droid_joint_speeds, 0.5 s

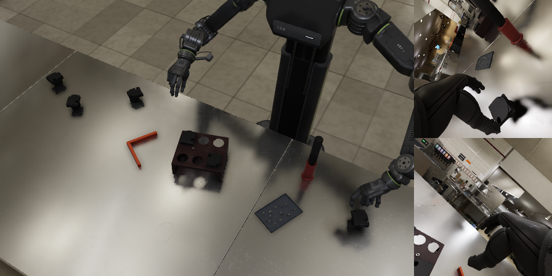R joints 10 38 -2 124 28 -59 18, 547 -270 286, 49 7 -87, 86 12 50, 56, tips 12 5 104, 20 74 105, 5 74 106, -9 34 55, -18 33 50. L joints 69 65 -100 60 144 -41 -105, 542 464 102, 24 12 -96, -47 88 -1, 69, tips 13 2 105, 20 -80 105, 5 -81 105, -8 -34 56, -18 -33 50. Torso joints 779. Base. Camera 1447 371 1326, -56 -32 -76, -50 87 0

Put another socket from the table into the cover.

[0.00, 0.00, 0.00, 0.00, 0.00, 0.00, 0.00, 0.30, 0.000, 0.000, 0.000, 0.000, 0.000, 0.000, 0.000, 0.000, 0.000, 0.000, 0.000, 0.000, 0.000, 0.000, 0.000, -0.27, -0.25, 0.24, -0.41, 0.02, -0.10, -0.18, 0.14, 0.000, 0.000, 0.000, 0.000, 0.000, 0.000, 0.000, 0.000, 0.000, 0.000, 0.000, 0.000, 0.000, 0.000, 0.000, 0.002, 0.000, 0.000, 0.000]
